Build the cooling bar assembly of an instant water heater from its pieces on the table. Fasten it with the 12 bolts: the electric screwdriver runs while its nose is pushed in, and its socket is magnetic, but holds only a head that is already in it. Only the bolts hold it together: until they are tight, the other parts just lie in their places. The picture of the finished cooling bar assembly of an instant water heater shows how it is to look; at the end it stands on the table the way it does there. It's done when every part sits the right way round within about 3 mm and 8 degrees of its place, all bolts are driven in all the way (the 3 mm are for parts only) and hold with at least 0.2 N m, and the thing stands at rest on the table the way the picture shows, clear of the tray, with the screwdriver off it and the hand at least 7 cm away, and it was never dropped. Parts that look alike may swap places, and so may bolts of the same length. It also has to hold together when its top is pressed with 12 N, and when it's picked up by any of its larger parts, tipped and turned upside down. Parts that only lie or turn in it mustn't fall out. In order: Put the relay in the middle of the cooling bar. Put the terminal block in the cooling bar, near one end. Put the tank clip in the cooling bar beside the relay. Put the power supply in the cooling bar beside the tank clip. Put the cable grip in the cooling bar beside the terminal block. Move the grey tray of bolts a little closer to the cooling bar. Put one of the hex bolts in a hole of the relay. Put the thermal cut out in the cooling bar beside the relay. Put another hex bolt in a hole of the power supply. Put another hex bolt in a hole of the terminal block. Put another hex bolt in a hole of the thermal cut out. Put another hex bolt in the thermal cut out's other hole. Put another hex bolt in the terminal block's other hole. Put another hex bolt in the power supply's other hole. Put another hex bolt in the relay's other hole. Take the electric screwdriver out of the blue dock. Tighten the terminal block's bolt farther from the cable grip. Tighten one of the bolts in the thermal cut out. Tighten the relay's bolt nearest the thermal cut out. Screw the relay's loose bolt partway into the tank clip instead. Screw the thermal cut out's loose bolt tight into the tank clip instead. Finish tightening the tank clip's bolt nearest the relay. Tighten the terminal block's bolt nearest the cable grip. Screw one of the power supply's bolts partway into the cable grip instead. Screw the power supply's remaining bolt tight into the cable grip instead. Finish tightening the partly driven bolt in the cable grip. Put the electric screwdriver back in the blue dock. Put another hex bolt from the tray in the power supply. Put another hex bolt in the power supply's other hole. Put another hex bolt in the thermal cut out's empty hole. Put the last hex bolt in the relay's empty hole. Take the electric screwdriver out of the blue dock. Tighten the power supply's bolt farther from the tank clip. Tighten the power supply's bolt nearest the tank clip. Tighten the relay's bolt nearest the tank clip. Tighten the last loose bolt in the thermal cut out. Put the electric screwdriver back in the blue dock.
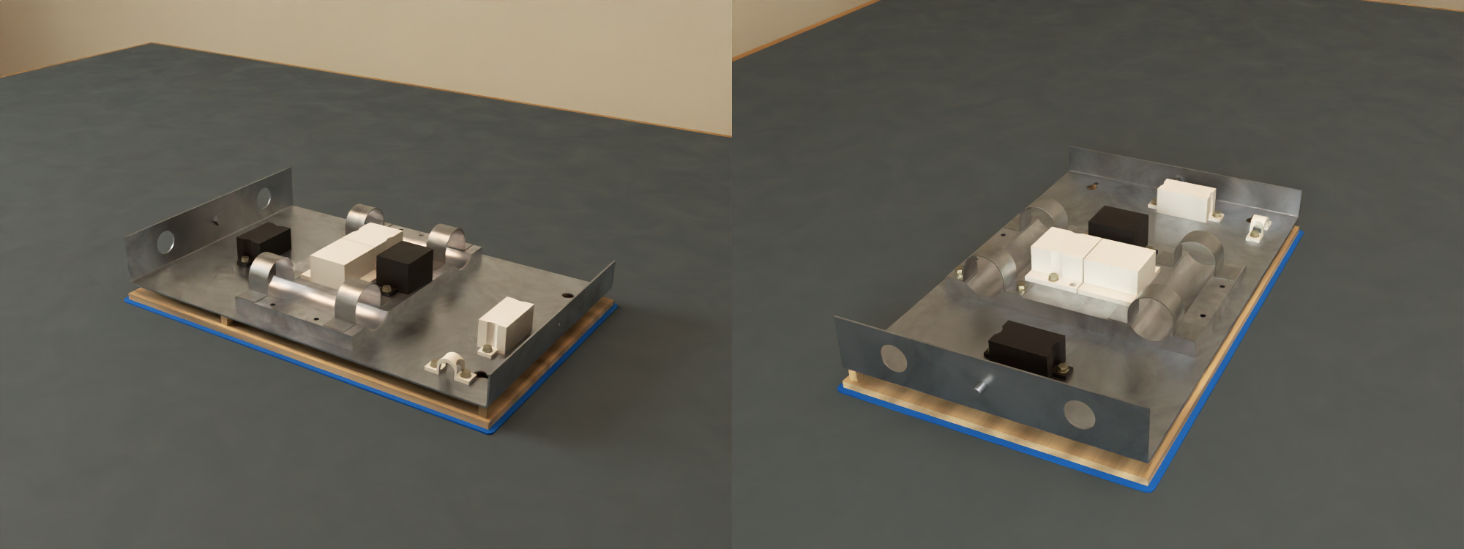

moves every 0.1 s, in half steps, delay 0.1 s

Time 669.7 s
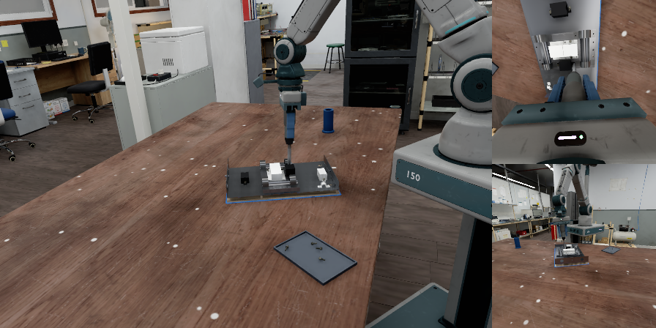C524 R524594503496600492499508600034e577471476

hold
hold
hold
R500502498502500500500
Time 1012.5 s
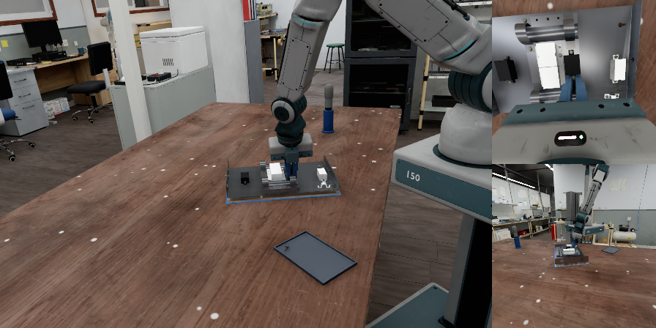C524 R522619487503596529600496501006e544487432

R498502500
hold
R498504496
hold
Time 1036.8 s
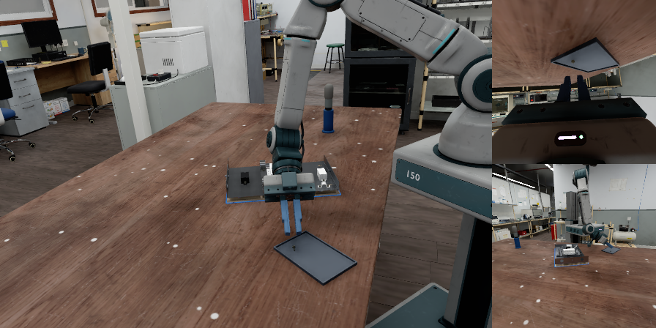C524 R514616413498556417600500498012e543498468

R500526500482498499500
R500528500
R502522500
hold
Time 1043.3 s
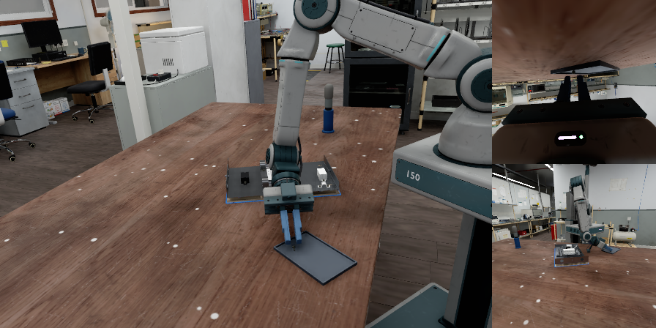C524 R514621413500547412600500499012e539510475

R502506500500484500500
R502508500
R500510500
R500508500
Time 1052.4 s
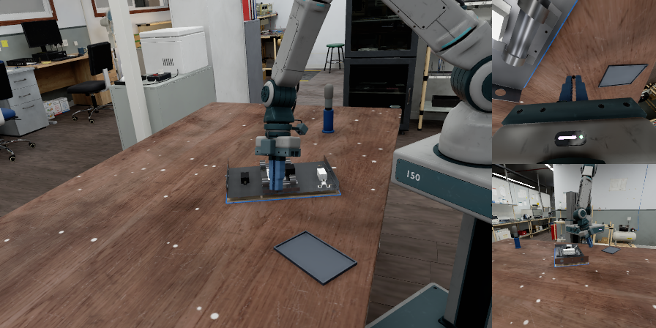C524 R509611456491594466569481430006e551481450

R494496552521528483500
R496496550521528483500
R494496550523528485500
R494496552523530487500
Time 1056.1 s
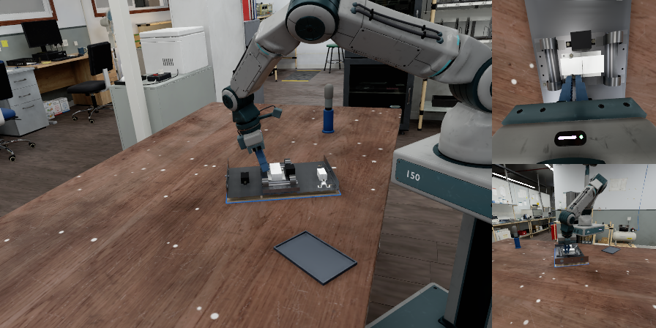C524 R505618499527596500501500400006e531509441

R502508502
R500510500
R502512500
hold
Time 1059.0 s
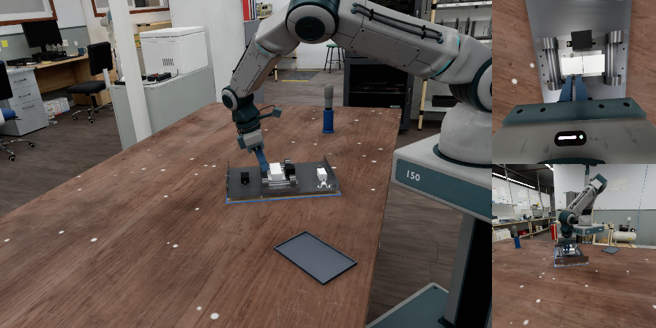C524 R505617499527596500501500400006e531509441

hold
hold
hold
hold
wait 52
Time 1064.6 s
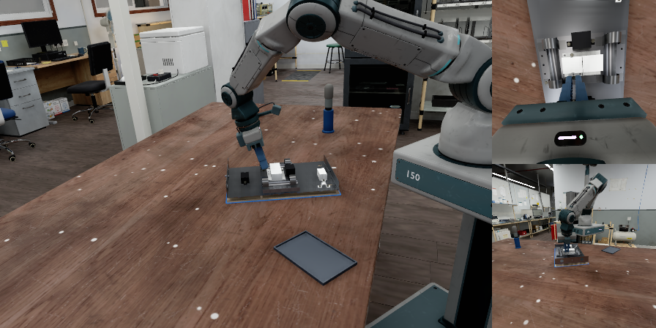C524 R504615499527596500501500400006e531509441

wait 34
R500498500
R502488492498494504500
R505476480496486510500
R508472466495478516500
R508476458493472518500
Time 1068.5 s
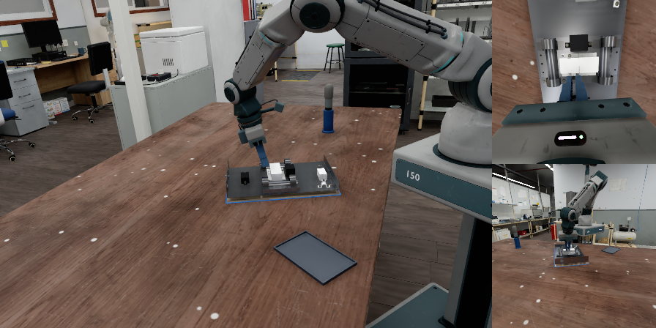C524 R505612496522597500508498400006e533504440

R510480455493468518500
R512484453493468520500
R514484453491468520500
R512484453491466518500
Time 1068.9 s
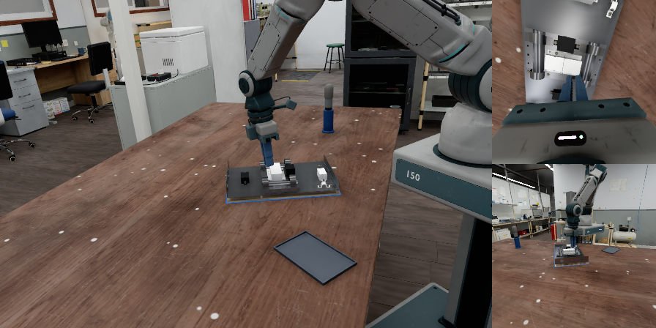C524 R507608486508600498531496405006e541491438

R510486453489466515500
R508488452488466511500
R510492451486466509500
R510496449482464507500
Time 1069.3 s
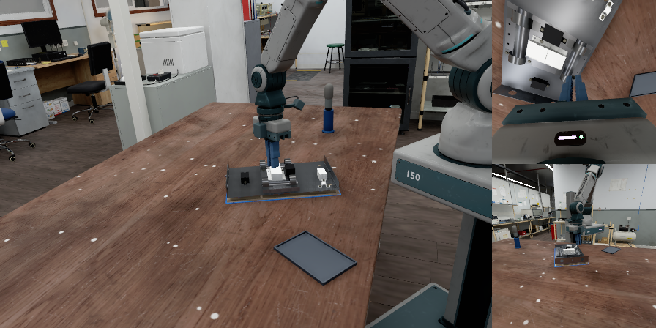C524 R509605476499600492554493416006e550481440

R510498449480466505500
R510498449480468503500
R510498451478468503500
R510498453476468503500
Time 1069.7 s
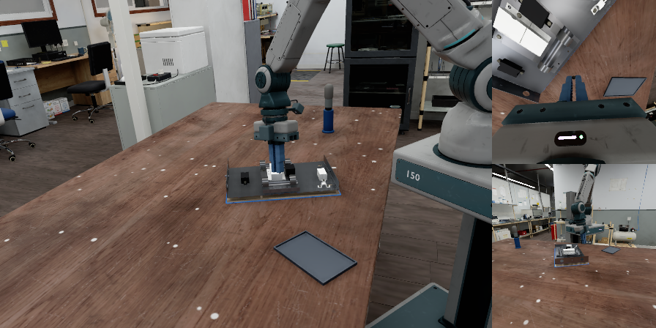C524 R512605466500597478574485434006e553478444

R508498456476468503500
R510500453478468503500
R512500451478468505500
R512500453476470507500
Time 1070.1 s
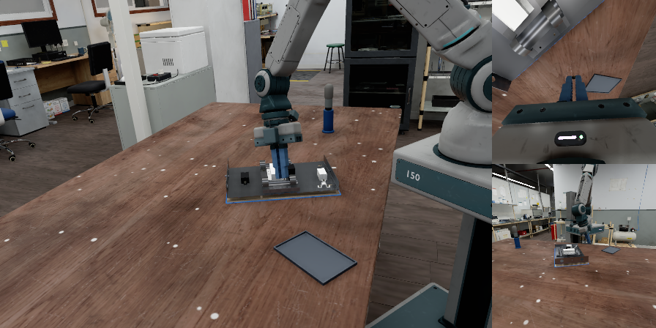C524 R514605456505593462587478456006e553479449

R510500453474472509500
R510500451474472509500
R510500449475472511500
R510502451475472511500
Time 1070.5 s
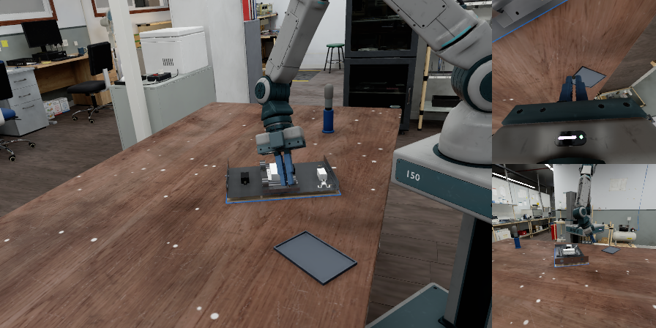C524 R516605445509585448596478480006e553480454

R510502453475472513500
R510502453475474513500
R512502449475474513500
R512506447475474513500
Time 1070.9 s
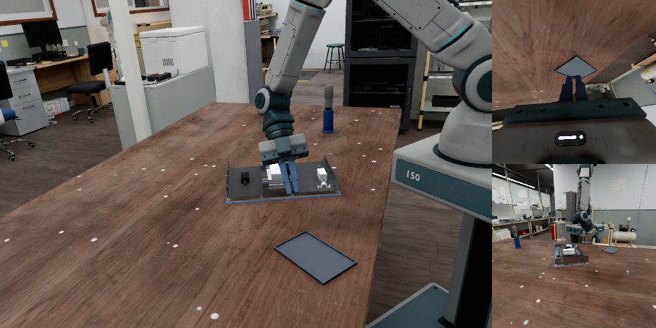C524 R518605435513575435599486503006e551484458

R511512443475472511500
R513516439474472507500
R513522435474472503500
R515530431476470501500
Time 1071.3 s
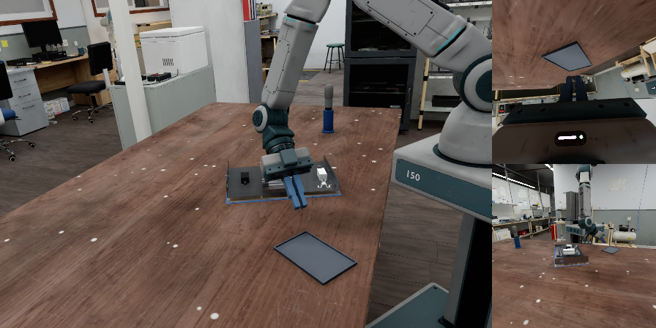C524 R521608423522563425597496525006e546490461

R513534431478470497500
R511536435482474495500
R508532452486482497500
R507528470490488498500
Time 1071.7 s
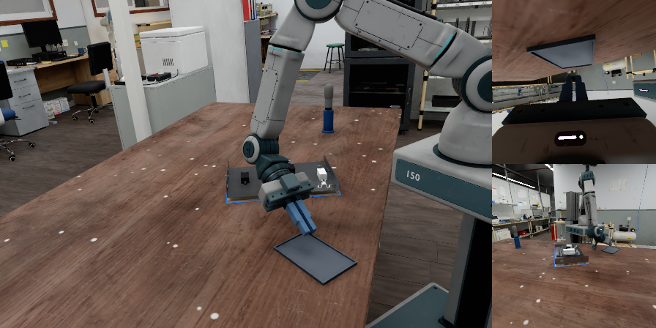C524 R523615409539551423589499545006e536503459

R505522484494494498500
R504518490498496498500
R504516494
R502518498
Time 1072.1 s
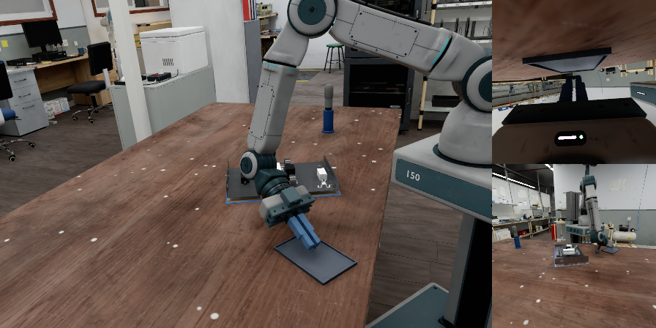C524 R524620405544547423587500549006e532511458

R500518498
R500516498
R500510498
hold
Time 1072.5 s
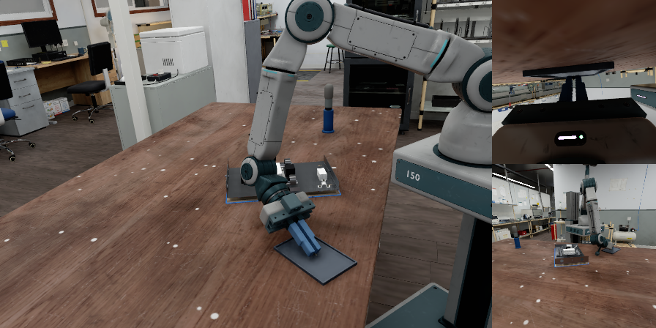C524 R525623405543547423587500549006e531514457

R500500500498498500500
hold
R500500500500500500500
hold
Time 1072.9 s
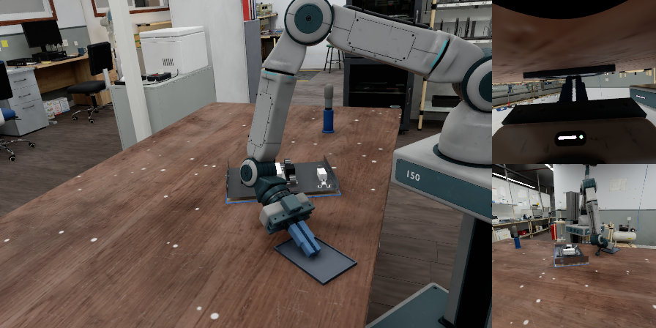C524 R524624405544546423587500550006e531515457

hold
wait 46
R500500500500500500506
hold
hold
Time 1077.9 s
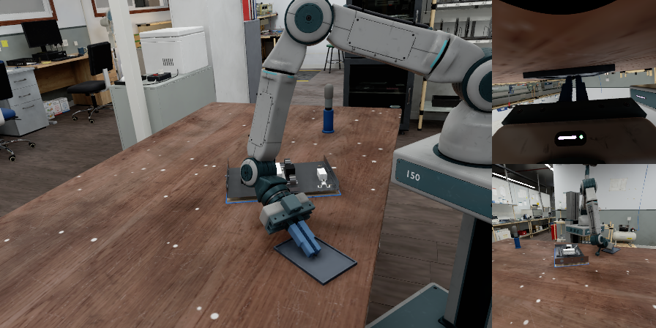C524 R524624405544547423587500550012e531515457

R500490500500496500500
R500476502500490500500
R500472502500480500500
R500474504502470500500
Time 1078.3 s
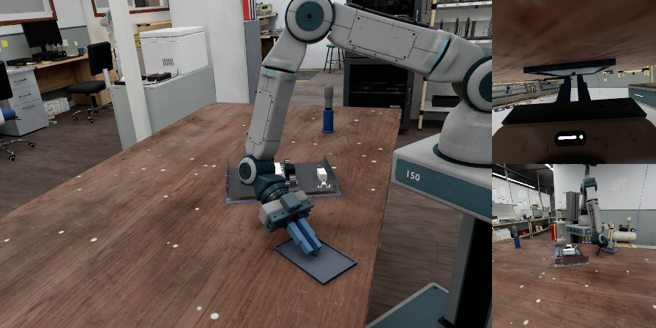C524 R525621405546547425585500552012e531513456

R498478504502466500500
R498478504500466500500
R498496502498474500500
R498518502498486498500
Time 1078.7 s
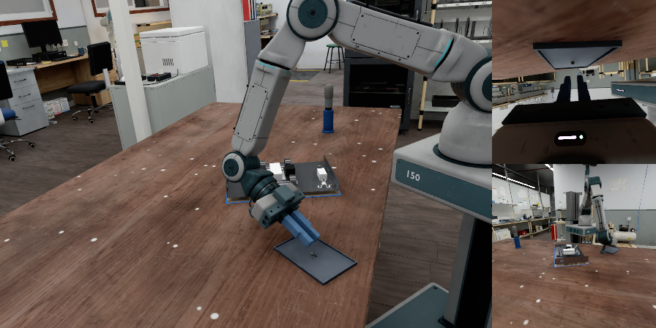C524 R524616406562547437571500570012e530512449

R500528502500494498500
R502524502
R502514500
hold
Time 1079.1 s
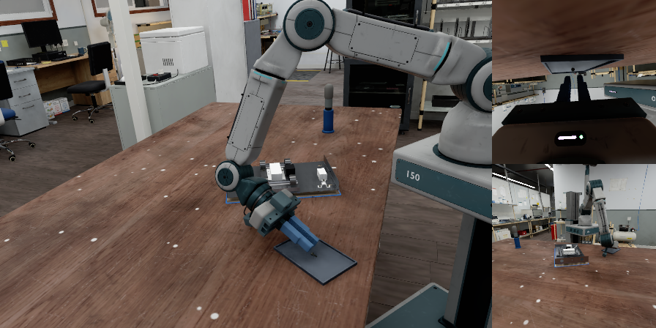C524 R524620406567547442566500575012e528517448

hold
R500500500
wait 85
R500504500
R500510500500502500500
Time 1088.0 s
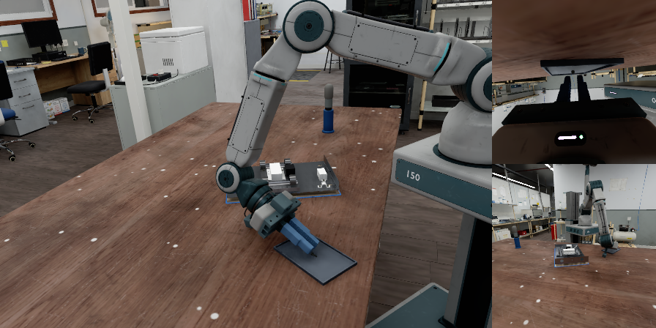C524 R524621406566547442566500575012e528517448

R500510500
R500508500
R500506498
R500506500
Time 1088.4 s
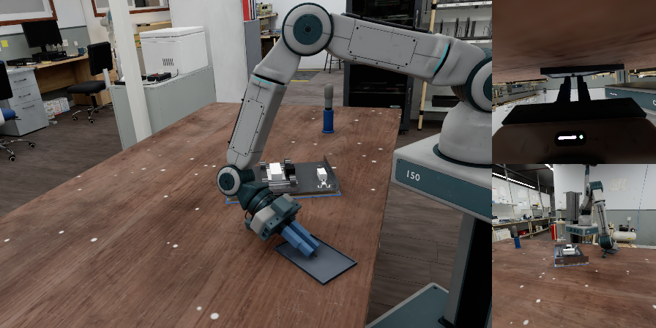C524 R524623406566547441567500574012e528519448

hold
hold
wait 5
R502500498
hold
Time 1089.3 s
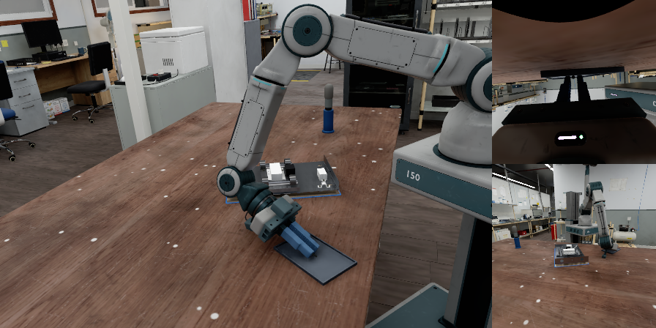C524 R524624406566547441567500574012e527519448

hold
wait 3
R500500500500500500497
hold
R500500500500500500497
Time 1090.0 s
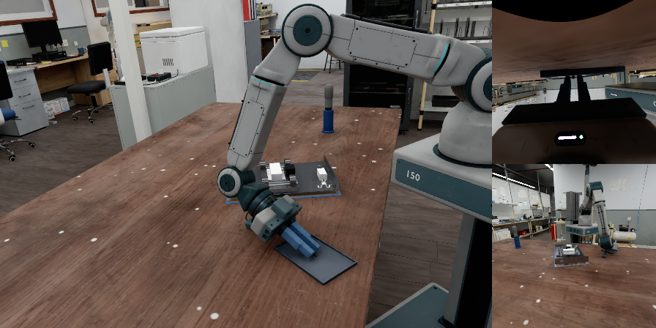C524 R524624406566547441567500574008e527519448

hold
hold
R500492500
R500478498
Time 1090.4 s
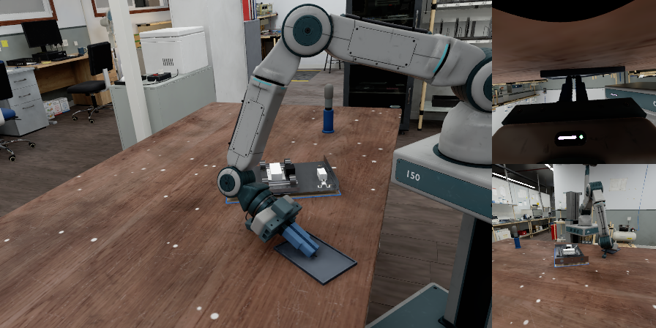C524 R524624406566547441567500575006e527519448

R500474498
R500478500
R500488500
hold
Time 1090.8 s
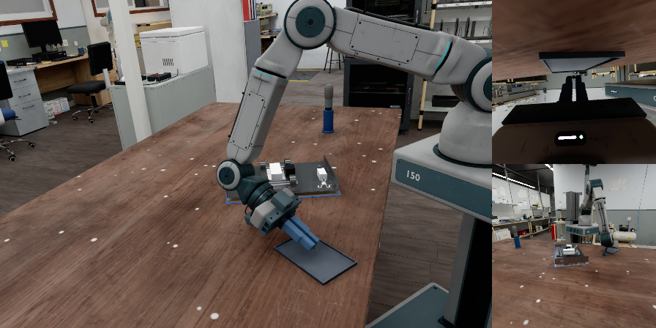C524 R524619406566547441567500574006e529516448

hold
hold
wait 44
R500496502
R498482508504504504500
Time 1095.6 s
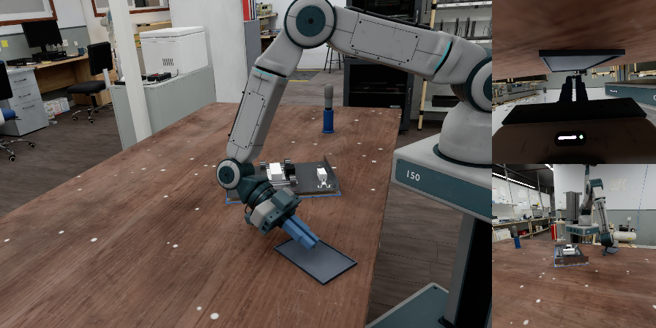C524 R524619406566547441567500575006e529515448

R497468514508510506500
R495466526514520507500
R492474534520526509500
R492478540521530511500
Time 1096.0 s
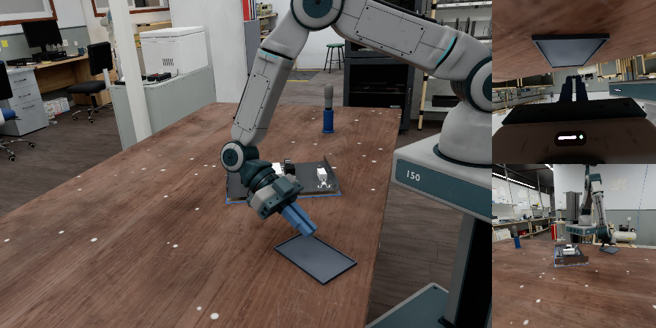C524 R523613410557554439574497567006e533507449

R492478540519532511500
R492478542519534511500
R490480545518534509500
R490482545518534505500
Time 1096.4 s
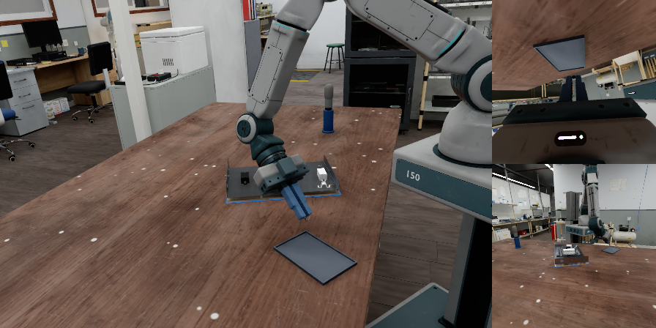C524 R522608419537567436588496547006e541494452

R490486547518536501500
R490488547518534497500
R488488547520534495500
R488492545522532493500
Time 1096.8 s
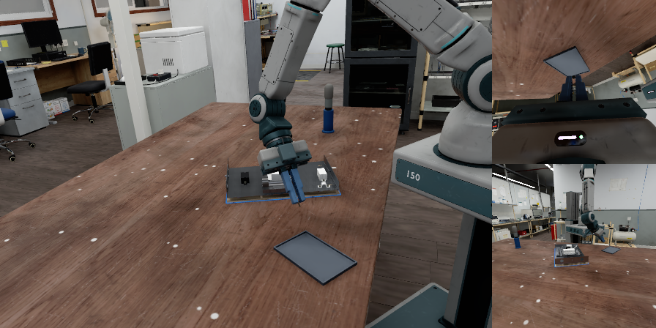C524 R520606429521576438597491522006e548485454

R490494545521530489500
R490496545521530487500
R490498543521530487500
R492498542523530487500
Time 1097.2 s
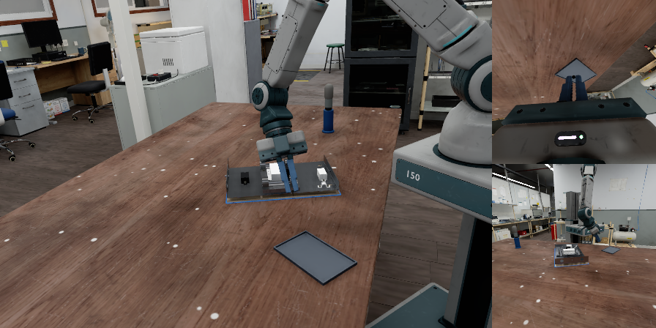C524 R517604438514583447598482497006e551481452

R492498542523528487500
R492500544523528487500
R490500545521530489500
R490500545522532491500
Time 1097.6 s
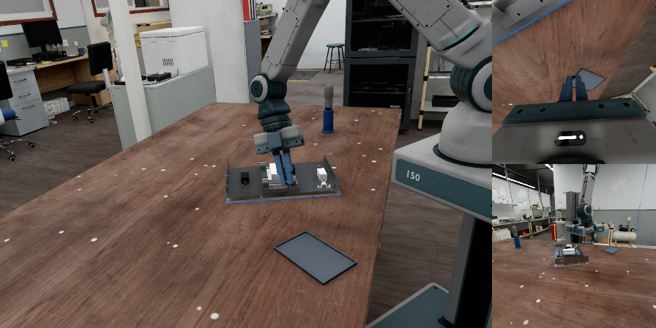C524 R515604447512590458593475473006e552479447

R490500543522532491500
R492500542522532491500
R492502544522532493500
R490502545522532495500
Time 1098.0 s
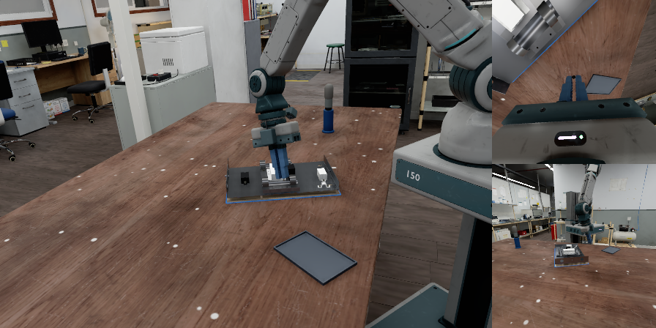C524 R513604457509595470582476448006e552479443

R490502543522532495500
R490500543522532495500
R490500543522532497500
R490500543520534499500
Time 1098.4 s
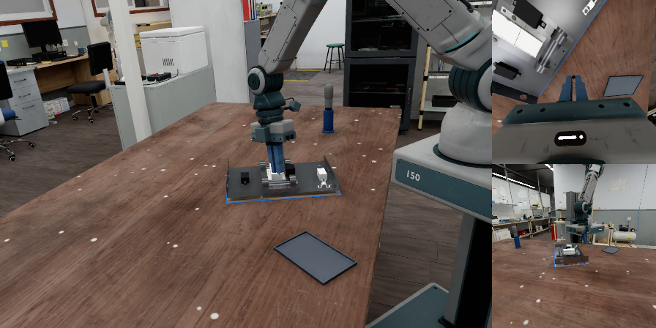C524 R511604466507598484566483426006e551480439

R490502545520534499500
R488502549518534497500
R488502553516536495500
R487504557514536493500e474530497
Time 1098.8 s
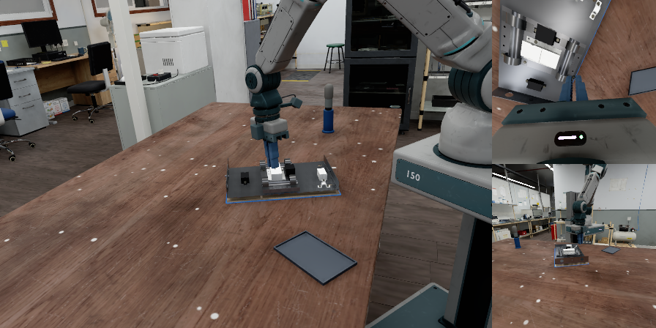C524 R509605476506600495544493411006e548483435

R487508559514536489500
R487510563509536486500
R487510563507534484500
R489516561505530486500
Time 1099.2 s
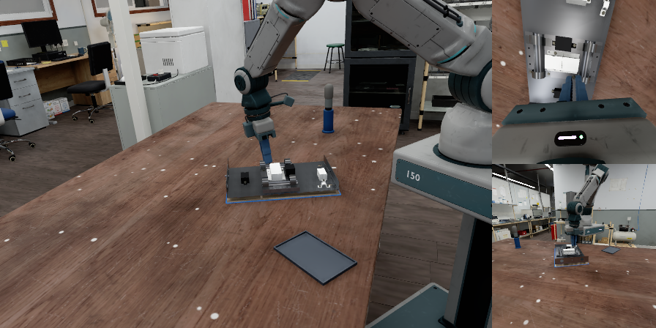C524 R506606489515599501518498402006e541491435

R490522549505524488500
R494528534504516490500
R497532522502510494500
R501530512
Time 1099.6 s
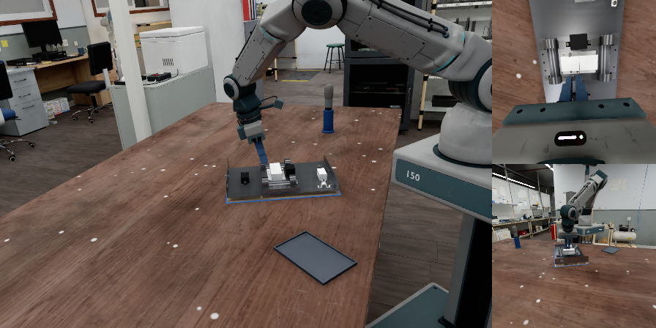C524 R504611498524597501503500400006e534503439

R500524504
R500512500
hold
hold
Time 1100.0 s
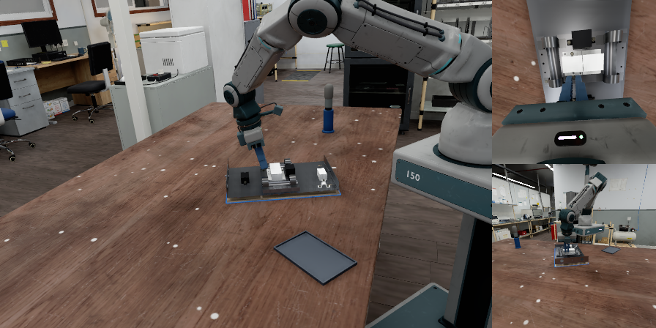C524 R504615499524597501502500400006e532507441

hold
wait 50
R502504500
R504508500
R504508500
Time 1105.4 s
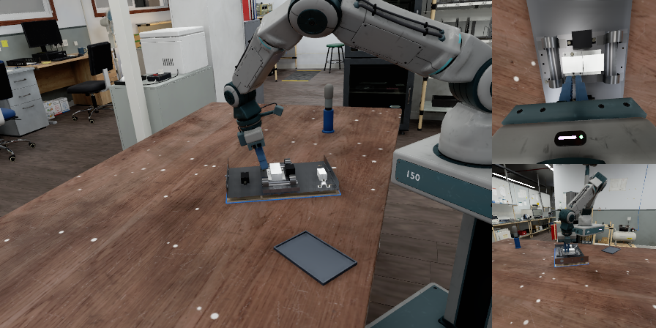C524 R504616499524597501502500400006e532507441

R504508500
R502506502
R502504502
hold
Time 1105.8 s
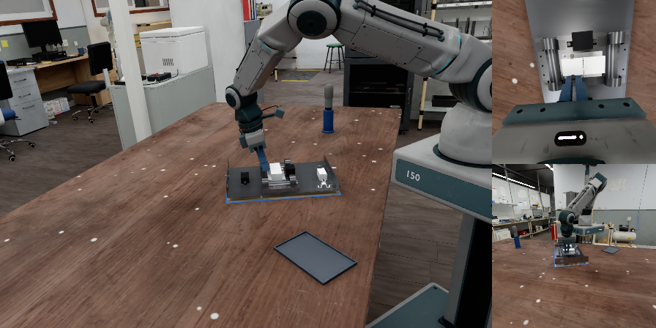C524 R505617499524597501502500400006e532507441

R500502500
hold
hold
R500502498
R500504498
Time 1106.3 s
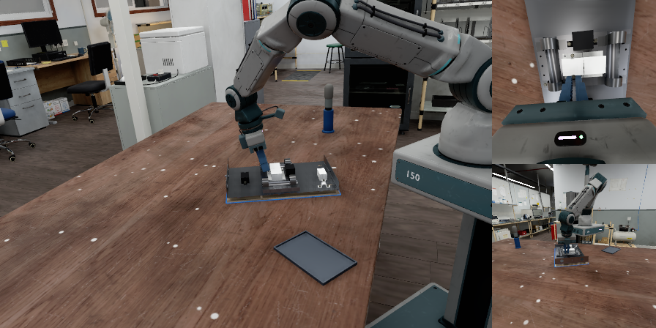C524 R505618499524597501502500400006e531508441

hold
R500502500
hold
hold
hold
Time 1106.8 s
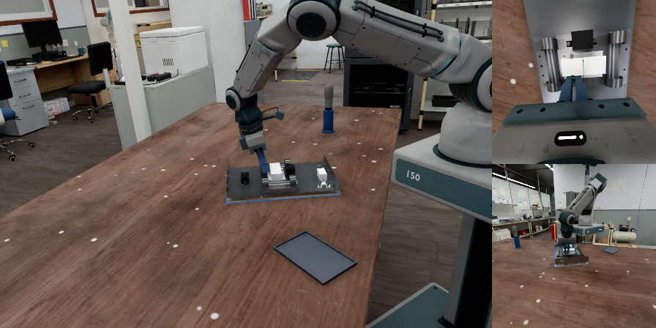C524 R505619499524597501502500400006e531508441

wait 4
R500502500
R500504500
R502504500
hold
R502502502
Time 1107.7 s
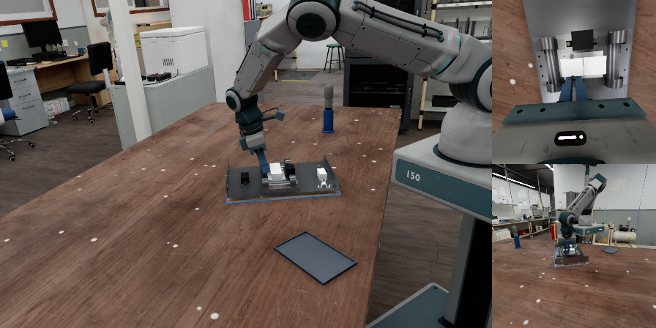C524 R505619499524597501502500400006e531508441

hold
R500502502
hold
R498502502
R498502500
hold
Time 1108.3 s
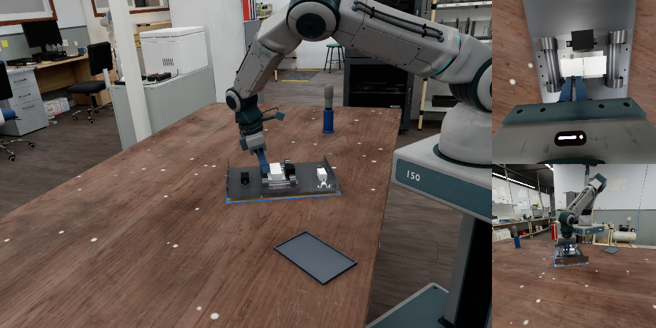C524 R505619499524597500502500400006e531509442

R500502498
hold
hold
R500502500
R500502502
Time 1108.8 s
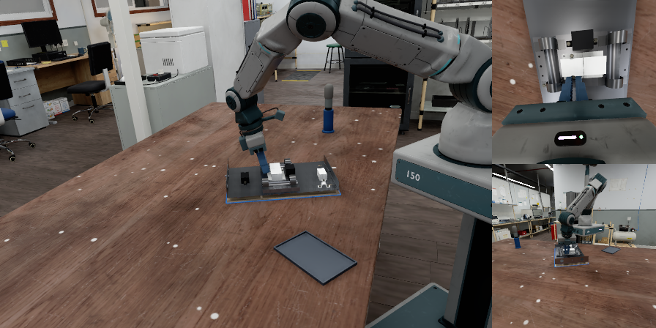C524 R505619499524597501502500400006e531508441

hold
hold
hold
hold
